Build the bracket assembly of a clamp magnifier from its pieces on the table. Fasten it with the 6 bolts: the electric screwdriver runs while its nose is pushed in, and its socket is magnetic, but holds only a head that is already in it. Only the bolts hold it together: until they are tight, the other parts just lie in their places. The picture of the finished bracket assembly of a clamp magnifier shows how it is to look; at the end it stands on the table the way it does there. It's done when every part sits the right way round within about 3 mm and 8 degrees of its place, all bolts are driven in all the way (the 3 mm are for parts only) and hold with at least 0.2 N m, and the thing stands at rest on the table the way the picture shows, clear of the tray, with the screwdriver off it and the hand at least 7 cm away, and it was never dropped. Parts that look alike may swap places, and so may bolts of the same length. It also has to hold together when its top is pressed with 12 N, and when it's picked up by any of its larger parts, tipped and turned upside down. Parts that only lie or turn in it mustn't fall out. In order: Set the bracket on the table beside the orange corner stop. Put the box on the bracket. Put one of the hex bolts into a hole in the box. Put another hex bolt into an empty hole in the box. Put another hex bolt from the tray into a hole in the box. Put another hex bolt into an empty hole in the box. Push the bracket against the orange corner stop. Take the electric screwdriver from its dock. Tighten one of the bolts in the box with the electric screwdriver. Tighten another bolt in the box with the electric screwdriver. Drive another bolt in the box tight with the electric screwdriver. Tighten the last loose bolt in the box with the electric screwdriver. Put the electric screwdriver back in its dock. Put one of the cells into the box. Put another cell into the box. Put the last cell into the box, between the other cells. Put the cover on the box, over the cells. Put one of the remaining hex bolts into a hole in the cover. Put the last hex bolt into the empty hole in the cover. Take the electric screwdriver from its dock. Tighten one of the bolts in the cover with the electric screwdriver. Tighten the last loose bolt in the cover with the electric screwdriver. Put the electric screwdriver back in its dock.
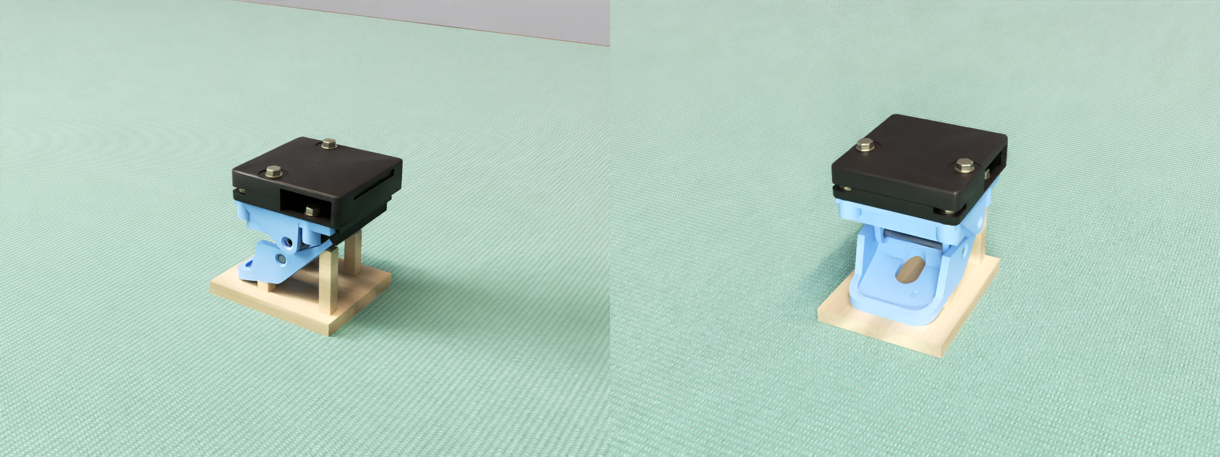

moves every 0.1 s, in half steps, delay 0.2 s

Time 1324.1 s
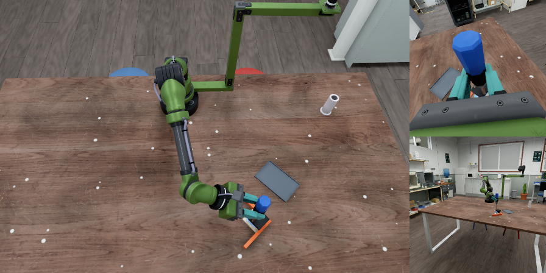C559 R543705311589545491490500401032e476647385

hold
hold
hold
hold
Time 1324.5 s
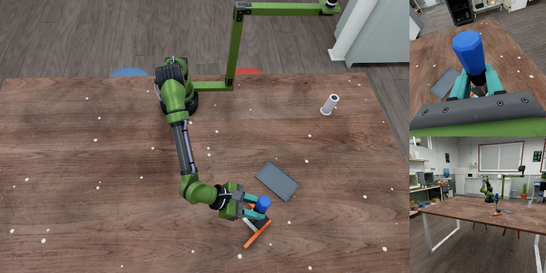C559 R543705311589545491490500401032e476647385

hold
hold
R501530502
hold
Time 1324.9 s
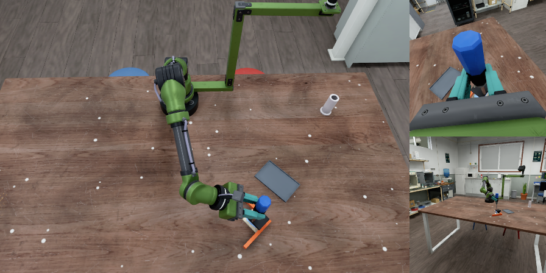C559 R543705311589546491490500400032e476647385

hold
hold
hold
hold
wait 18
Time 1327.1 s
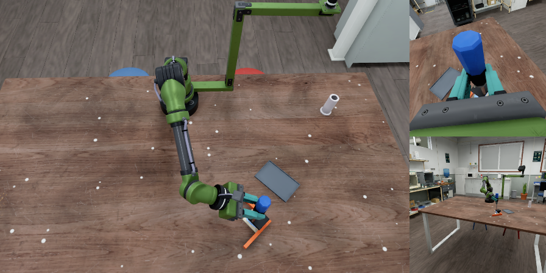C559 R543705311589545491490500401032e476647385

hold
hold
hold
hold
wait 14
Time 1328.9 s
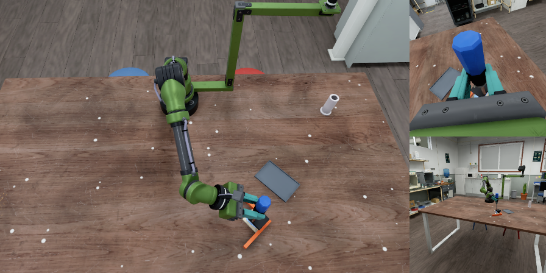C559 R543705311589545491490500401032e476647385

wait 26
Re488512491
R502530503498498505500e481510490
R510528510492500511500
R519528517486500519500
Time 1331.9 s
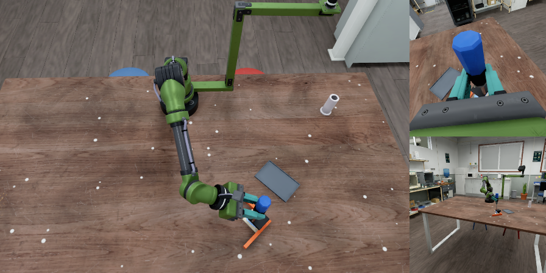C559 R543705311588546491490500401032e474647385

R525530525481500527500
R529532527477500529500
R527534528477500529500
R525534525481498527500
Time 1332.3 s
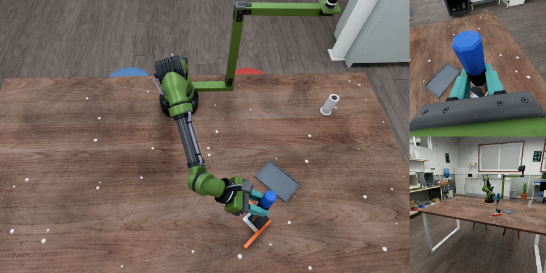C559 R547705314583554486490489401032e477642389

R518530520486498519500
R512524514491500512500
R508514510498500505500
R505506504
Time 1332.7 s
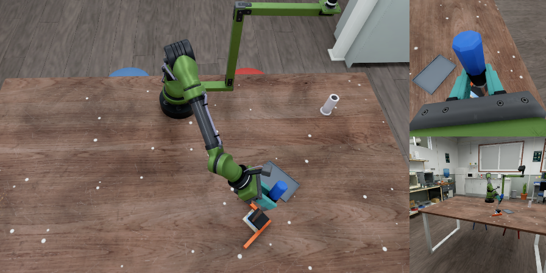C559 R552708319572565476494471405032e482637397

R502498503
R498492501507500496500
R490484494512500489500
R488476491515500485500
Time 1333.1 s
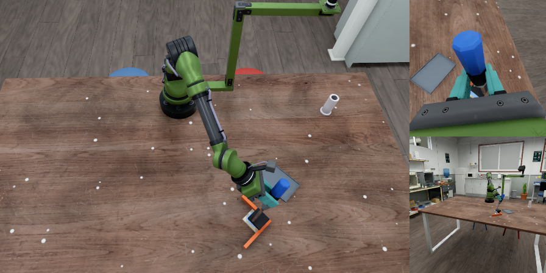C559 R554707320570567474495469405032e483636398

R499478498510500490500
R518488515504500495500
R541492537503500496500
R558490555502500495500
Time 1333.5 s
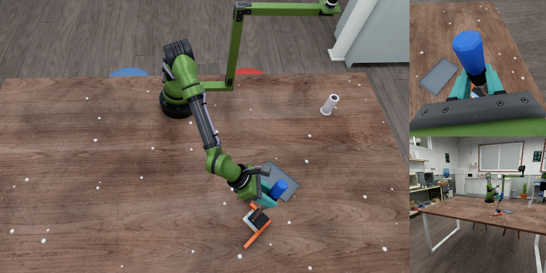C559 R552704319575563480493477403032e482637396

R567488566503498494500
R569488571504498495500
R567490575504498495500
R565490576504498495500
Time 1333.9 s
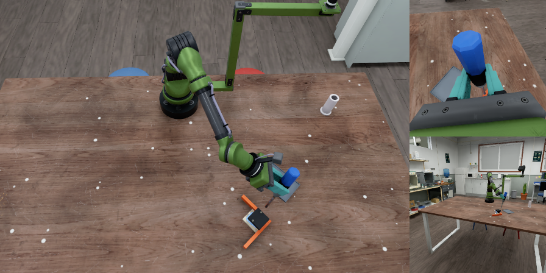C559 R564702329577561481493480402032e484634401

R562492578504500495500
R564492581504498495500
R564490581504498495500
R564490581506498494500
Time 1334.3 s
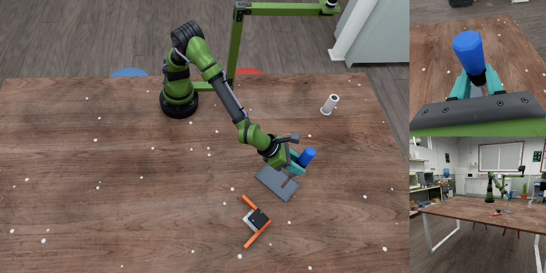C559 R578700346579559484493483402032e488631408

R562490582505498493500
R559490582
R560490579504500495500
R560492579504498495500
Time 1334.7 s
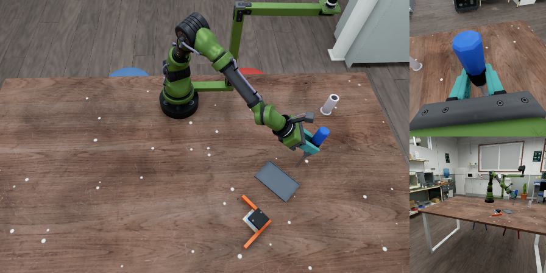C559 R592699364582556487493487401032e491629412

R558492580504498495500
R557490582504498495500
R557492583504498495500
R556492581504498495500e521512488
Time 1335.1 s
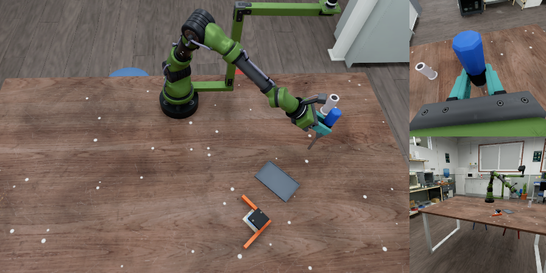C559 R605697381583554489494490401032e495629415

R556492583504500495500e518522467
R554490580504500495500
R553488583504498495500e531524478
R551488584504498495500
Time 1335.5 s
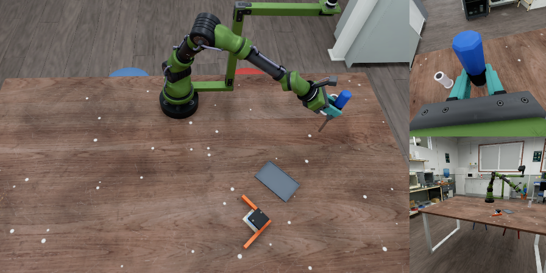C559 R618696399585552491494493400032e500632413

R549490585504498495500
R548492586503498494500
R543492586503498494500e544516521
R539492579504498495500
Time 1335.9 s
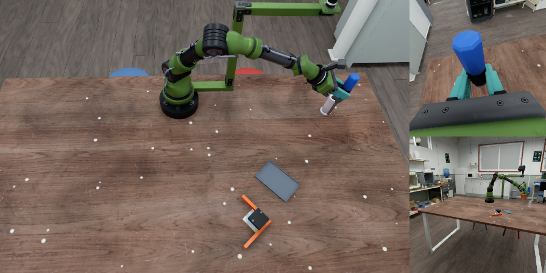C559 R629695417586550494495496400032e508636411

R528494558
R516496537503500498500
R507496517
hold
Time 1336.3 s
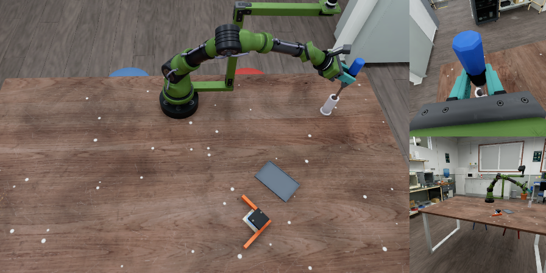C559 R637694434588548496496499400032e516640416

R500498500
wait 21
R500502500
R500508500
R500522500
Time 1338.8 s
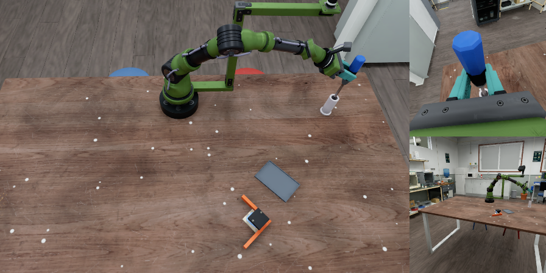C559 R638694436588547496496500400032e517640416

R500538500
R500550500
R500556500
R500556500
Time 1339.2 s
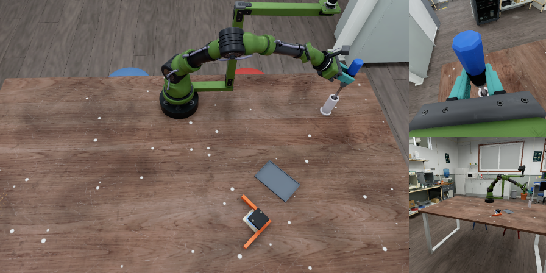C559 R638699436588547496496500400032e519642415

R498554501
R499546503
R500536500
R499526498
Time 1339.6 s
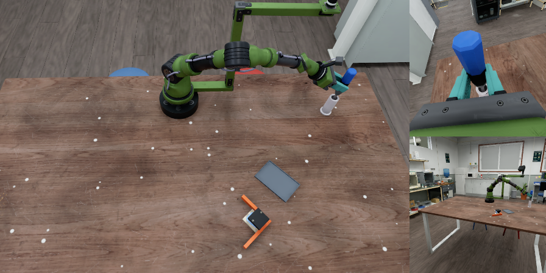C559 R638712436588547496496500400032e525651408

R500516500
R500510500
R500504500
R500504500
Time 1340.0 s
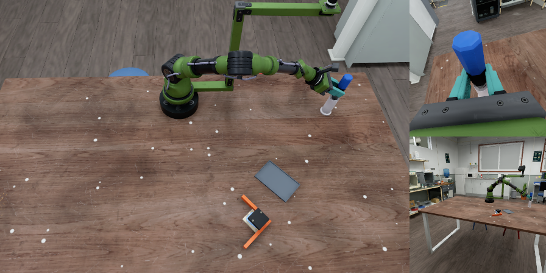C559 R638718436588547496496500400032e526654407

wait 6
R501500502500500500533
R501502502
hold
hold
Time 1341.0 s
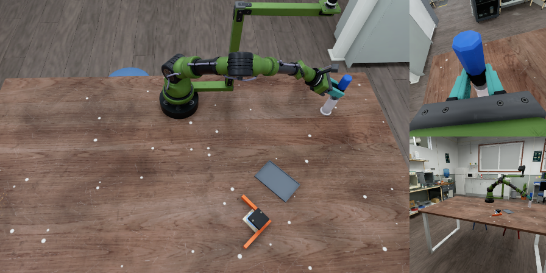C559 R638718436588547496496500400032e526655407

hold
hold
hold
R497500499
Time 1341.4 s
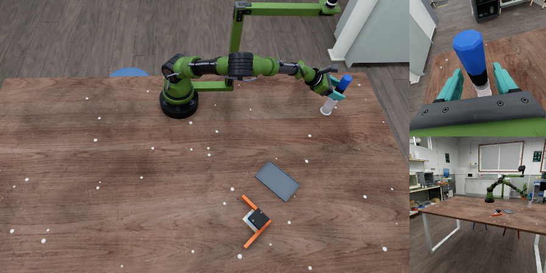C559 R638718436588547496496500400065e526655407

R491500500
R479498500
R463494500
R448488501
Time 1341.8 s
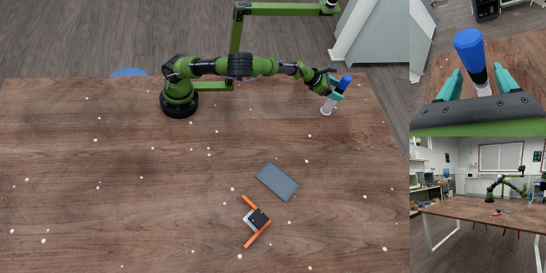C559 R636718436588547496496500400065e525654406

R437480503
R436472501
R444468502
R460470502
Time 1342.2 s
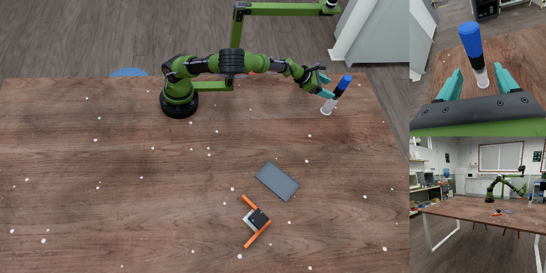C559 R625715436588547496496500400065e519649404

R475478500
R487490501
hold
hold
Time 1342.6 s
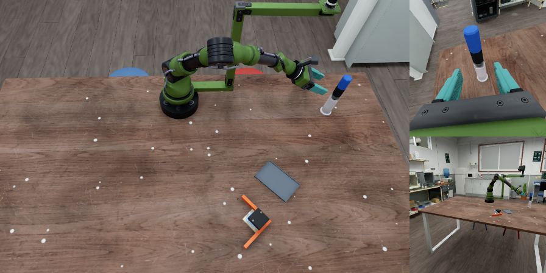C559 R617709436588547496496500400065e510641405

hold
hold
hold
hold
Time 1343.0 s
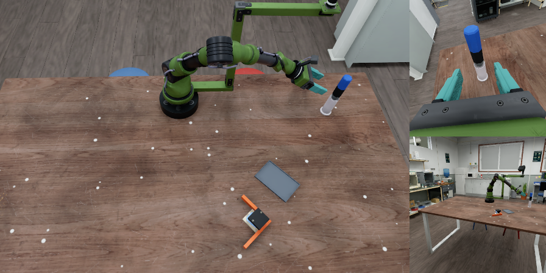C559 R617709437588547496496500400065e509641405

hold
hold
hold
hold
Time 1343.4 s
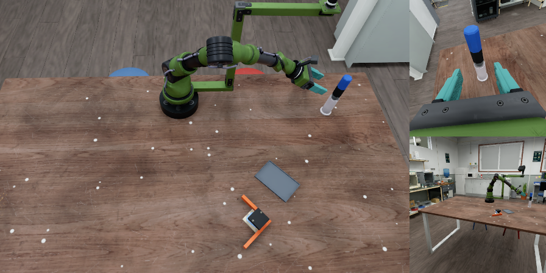C559 R617709437588547496496500400065e510641405

done
